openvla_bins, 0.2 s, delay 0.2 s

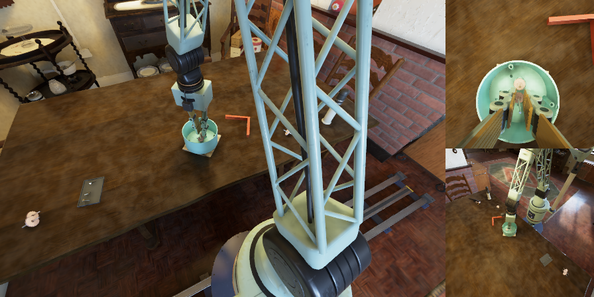R -98 -85 806, 4 55 83, 94 26 -21, 16. Base. Camera 669, 0 -61 -79

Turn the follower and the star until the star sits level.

128 127 129 125 126 129 0 128 128 128
